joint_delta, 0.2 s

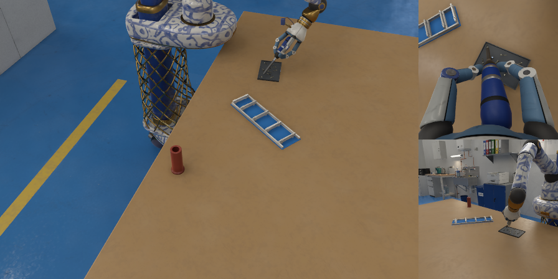R joints 5 54 17 88 -40 79 -60, 471 -73 92, -43 -50 -75, -13 86 -50, 19, tips 0 -17 144, 21 12 146, -9 4 145. Torso joints 534. Base. Camera 670 -1578 1056, -24 67 -71, 95 33 -1

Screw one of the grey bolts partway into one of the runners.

R456590493396481603425499t499529480i469475475m527482476 B500500500
